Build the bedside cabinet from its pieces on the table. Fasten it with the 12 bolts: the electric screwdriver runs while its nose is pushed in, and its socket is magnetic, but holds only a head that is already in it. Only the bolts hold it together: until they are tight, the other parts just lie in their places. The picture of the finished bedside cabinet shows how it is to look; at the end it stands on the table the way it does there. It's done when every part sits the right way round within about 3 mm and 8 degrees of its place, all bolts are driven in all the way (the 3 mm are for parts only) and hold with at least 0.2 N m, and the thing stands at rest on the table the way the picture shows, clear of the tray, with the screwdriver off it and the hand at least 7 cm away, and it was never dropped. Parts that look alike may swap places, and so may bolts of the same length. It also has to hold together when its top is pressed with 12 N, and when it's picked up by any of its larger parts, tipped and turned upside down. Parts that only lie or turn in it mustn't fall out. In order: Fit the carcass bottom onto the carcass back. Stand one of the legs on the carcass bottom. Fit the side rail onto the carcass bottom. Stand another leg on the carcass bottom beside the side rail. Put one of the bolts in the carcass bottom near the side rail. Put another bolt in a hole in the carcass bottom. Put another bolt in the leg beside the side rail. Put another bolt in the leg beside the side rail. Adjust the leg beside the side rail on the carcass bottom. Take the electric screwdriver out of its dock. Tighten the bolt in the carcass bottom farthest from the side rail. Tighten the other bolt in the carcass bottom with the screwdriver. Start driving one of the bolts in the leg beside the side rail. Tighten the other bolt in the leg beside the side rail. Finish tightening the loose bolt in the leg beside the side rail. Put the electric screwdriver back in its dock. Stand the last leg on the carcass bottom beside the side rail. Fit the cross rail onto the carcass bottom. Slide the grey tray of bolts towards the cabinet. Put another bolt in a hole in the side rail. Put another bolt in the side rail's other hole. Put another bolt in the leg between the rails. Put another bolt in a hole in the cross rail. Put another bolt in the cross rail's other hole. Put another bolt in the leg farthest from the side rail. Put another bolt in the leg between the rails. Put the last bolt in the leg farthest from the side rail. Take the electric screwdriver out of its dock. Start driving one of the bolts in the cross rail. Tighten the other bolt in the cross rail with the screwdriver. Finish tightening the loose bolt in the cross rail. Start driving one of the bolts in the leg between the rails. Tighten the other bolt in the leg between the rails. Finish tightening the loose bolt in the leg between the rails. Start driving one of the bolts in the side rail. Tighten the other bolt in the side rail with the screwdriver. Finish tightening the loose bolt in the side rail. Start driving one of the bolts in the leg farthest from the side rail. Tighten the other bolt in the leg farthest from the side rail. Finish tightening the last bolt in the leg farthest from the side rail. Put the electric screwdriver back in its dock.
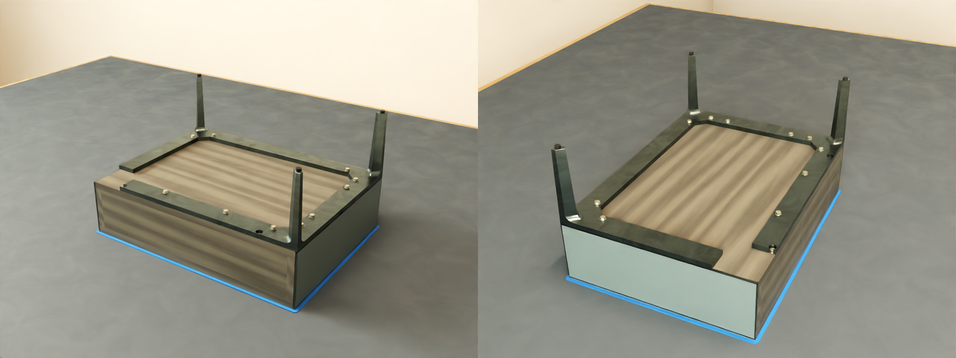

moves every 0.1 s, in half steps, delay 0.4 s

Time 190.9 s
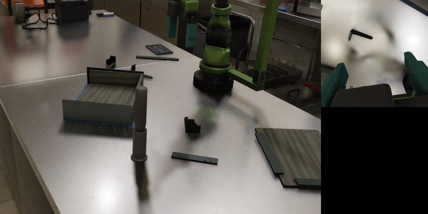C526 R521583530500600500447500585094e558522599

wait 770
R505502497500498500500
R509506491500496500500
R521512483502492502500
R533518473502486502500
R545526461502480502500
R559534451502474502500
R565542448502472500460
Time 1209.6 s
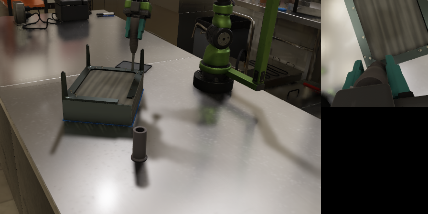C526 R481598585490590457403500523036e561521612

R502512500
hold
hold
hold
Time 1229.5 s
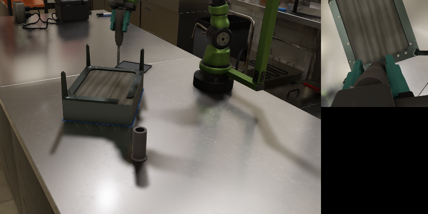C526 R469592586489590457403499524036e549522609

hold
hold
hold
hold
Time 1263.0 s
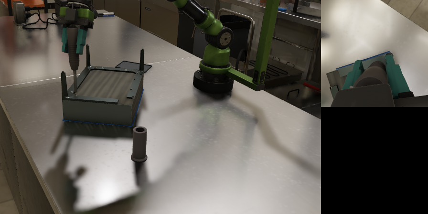C526 R439594520492590458403502523036e511552582

R500508500
R500510500
R500512500
R500512500
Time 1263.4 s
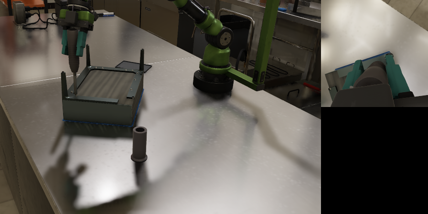C526 R439595520492590457403502523036e511551582

R500512500
R500514500
hold
hold
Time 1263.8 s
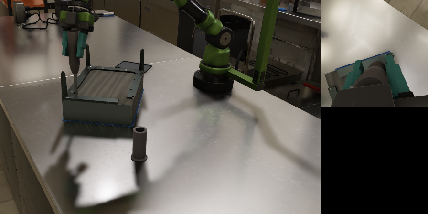C526 R439596520492590457403502523036e511551582

R500512500
hold
hold
Re492502509
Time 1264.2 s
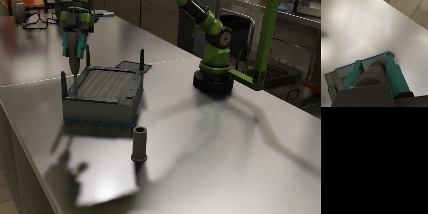C526 R439597520492590457403502523036e511551582

hold
hold
R500514500
hold
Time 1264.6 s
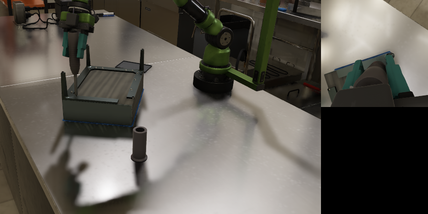C526 R439597520492590457403502523036e511550582

hold
R500514500
hold
R500514500
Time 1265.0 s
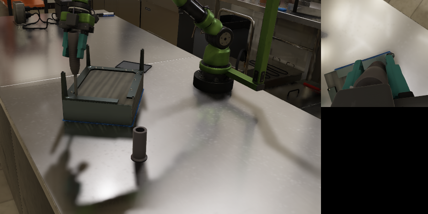C526 R439597520492590457403502523036e511550584

hold
R500516500
hold
hold
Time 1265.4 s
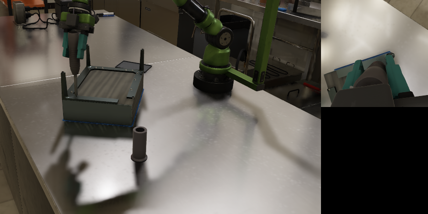C526 R439597520492590457403502523036e511550584

hold
hold
hold
R500516500
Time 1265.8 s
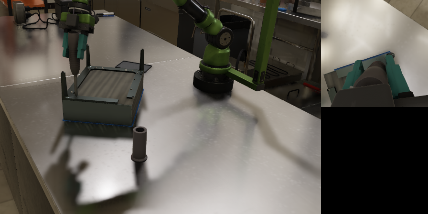C526 R439597520492590457403502523036e511550584

hold
hold
hold
R500516500
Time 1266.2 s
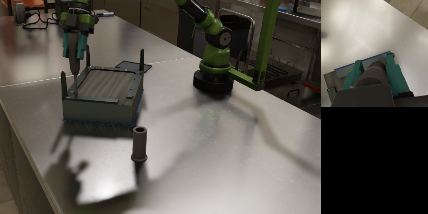C526 R439598520492590457403502523036e511550584

hold
hold
hold
R500516500
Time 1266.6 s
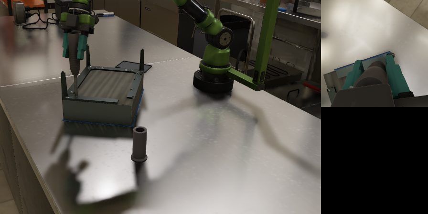C526 R439598520492590457403502523036e511550584

hold
hold
hold
R500516500
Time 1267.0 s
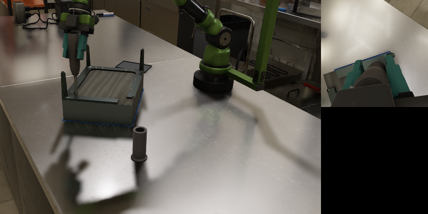C526 R439598520492590457403502523036e511550584

hold
hold
hold
R500516500
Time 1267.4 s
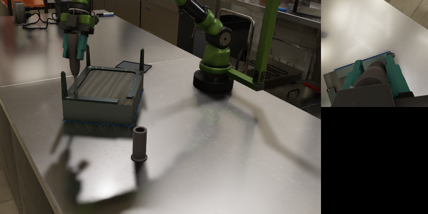C526 R439598520492590457403502523036e511550584

hold
hold
hold
hold
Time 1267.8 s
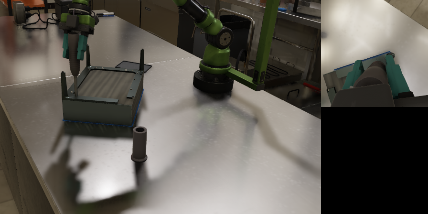C526 R439598520492590457403502523036e511550584

hold
hold
hold
hold
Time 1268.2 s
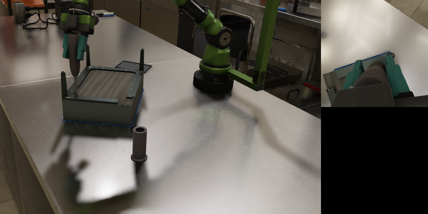C526 R439598520492590457403502523036e511550584

hold
hold
hold
R500510500
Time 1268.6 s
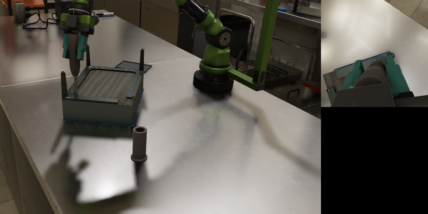C526 R439598520492590457403502523036e511550584

R500504500
R500492498
R500482498
R498472502
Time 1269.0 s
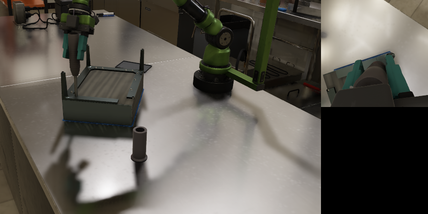C526 R439598520492590457403502523036e511550584

R497466508
R487482518
R477494529
R477500529
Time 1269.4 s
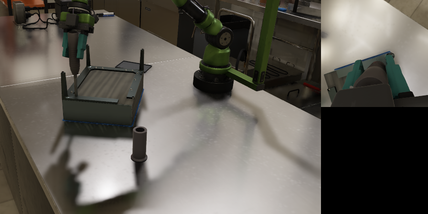C526 R439597520492590458403502523036e510551583

R482502521
R490502511
hold
hold
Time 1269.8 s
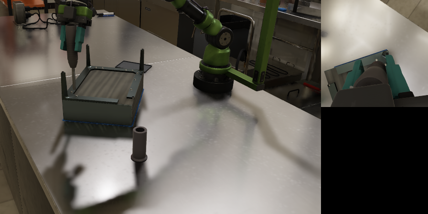C526 R436592524492590458403502523036e508553584

hold
hold
hold
hold
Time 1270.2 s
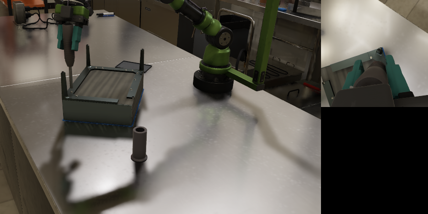C526 R434593526492590458403502523036e507555585

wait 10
R500500500
R500506500
R502508500
R500506502
R500506502
R500508500
R500506500
R500506500
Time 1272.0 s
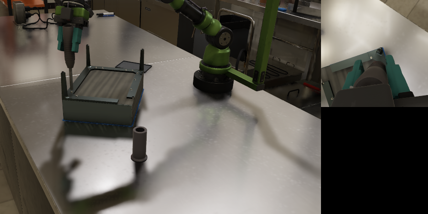C526 R434594526492590458403502523036e507554585

R500508500
R502508500
R502510500
R500512500
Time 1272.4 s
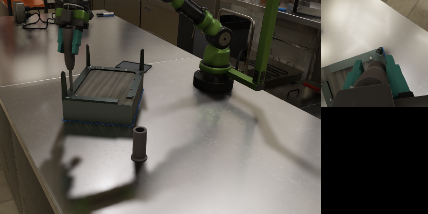C526 R434596526492590458403502523036e507554585

R500512500
R500512500
R500512500
hold
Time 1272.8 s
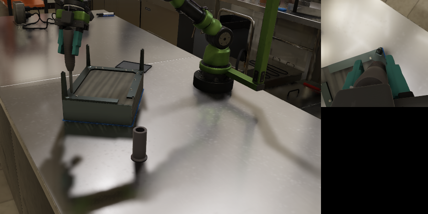C526 R434597526491590457403501523036e508553586

R500512500
hold
hold
hold
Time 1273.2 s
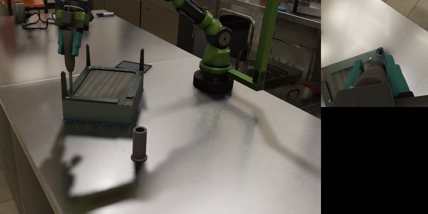C526 R434597526491590457403502523036e508553586

hold
R500512500
R500514500
hold
